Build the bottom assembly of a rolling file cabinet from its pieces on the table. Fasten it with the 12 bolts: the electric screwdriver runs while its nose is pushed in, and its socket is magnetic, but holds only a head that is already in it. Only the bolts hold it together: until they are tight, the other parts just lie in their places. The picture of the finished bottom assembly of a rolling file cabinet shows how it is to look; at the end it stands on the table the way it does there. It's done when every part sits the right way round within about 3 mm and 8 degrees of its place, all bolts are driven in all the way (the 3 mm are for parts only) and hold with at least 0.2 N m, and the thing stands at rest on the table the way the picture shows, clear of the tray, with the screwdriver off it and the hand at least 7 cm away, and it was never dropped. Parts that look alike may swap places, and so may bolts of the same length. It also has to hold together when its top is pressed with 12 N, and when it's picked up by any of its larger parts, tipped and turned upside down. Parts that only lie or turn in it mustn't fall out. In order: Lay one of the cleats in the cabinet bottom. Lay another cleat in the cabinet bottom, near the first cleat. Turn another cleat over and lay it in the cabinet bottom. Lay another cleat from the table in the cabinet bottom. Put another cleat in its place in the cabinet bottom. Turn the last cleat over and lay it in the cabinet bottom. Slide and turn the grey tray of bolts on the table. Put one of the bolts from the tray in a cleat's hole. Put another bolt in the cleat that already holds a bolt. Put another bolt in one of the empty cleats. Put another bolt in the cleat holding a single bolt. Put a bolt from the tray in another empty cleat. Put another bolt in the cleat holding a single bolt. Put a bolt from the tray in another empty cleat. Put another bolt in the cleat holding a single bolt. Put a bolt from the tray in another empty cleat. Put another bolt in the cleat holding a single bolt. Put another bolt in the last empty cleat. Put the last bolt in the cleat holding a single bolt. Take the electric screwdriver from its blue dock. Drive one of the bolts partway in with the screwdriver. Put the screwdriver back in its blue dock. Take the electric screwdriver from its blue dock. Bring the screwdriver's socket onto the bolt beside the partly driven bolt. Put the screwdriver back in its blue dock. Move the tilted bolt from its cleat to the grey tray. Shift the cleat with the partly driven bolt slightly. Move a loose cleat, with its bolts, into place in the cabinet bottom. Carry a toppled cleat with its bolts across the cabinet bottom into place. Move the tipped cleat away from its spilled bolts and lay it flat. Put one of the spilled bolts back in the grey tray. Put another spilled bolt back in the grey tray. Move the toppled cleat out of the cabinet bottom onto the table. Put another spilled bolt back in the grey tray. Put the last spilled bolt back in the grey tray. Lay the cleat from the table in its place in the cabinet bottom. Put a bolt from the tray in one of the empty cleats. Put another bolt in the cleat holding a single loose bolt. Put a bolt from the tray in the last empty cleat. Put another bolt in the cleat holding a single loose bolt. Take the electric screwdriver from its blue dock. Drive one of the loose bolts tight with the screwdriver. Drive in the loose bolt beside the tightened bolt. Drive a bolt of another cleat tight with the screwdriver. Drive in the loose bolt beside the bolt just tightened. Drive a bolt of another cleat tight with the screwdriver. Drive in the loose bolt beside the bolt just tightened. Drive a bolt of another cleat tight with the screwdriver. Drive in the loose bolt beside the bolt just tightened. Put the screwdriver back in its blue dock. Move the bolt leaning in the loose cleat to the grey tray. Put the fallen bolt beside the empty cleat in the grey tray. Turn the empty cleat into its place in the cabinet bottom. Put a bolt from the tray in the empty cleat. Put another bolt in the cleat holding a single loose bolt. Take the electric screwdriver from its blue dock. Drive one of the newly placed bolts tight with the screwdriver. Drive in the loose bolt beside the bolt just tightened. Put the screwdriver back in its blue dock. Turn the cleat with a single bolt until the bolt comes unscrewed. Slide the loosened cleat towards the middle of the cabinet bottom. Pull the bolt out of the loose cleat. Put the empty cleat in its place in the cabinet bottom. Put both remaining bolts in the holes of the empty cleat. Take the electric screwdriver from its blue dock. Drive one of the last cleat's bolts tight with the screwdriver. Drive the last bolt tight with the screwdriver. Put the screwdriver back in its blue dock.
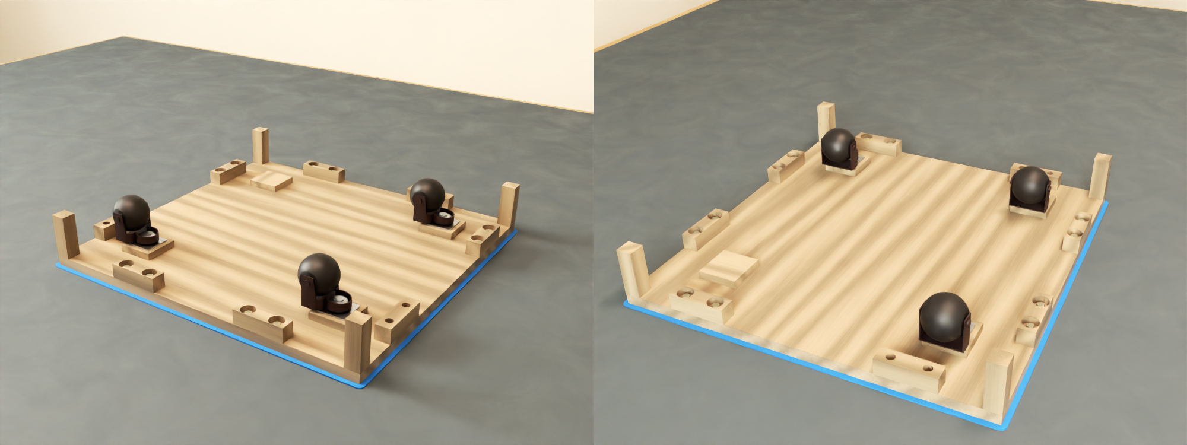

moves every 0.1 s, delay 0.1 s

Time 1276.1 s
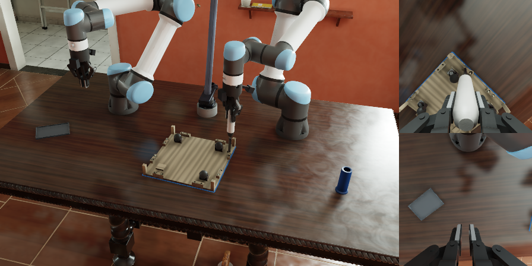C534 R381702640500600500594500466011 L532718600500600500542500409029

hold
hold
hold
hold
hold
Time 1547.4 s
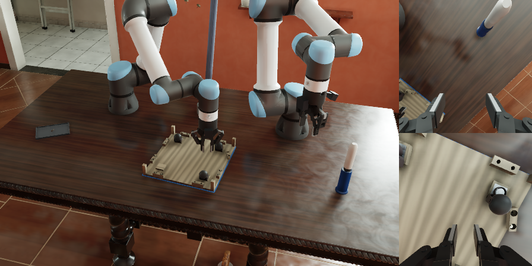C534 R515753595499600503600501504026 L595697547501600501542500409062

R541505500497498499500
R529503500
R519502500499499499500
R509501500
hold
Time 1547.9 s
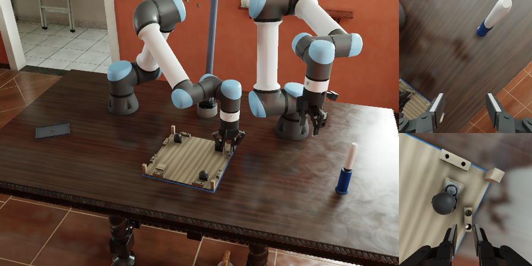C534 R532755595499600500600501507026 L595697547500600501542501409062

R500500499499500499500
hold
hold
hold
hold
hold
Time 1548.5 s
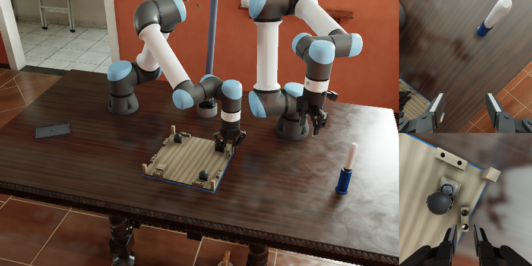C534 R532755595500600499600500507026 L595697547500600501542501409062

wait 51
R500500500500500500496
R499502500
R499504500
R500506500
R500506501
R500507501
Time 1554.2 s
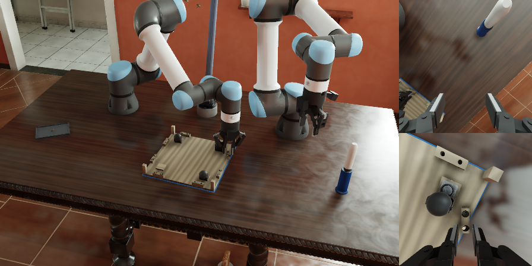C534 R532757595500600500600500507022 L595697547500600501542501409062

R500506500
R501506500
R500506500
R500506500
R500504500
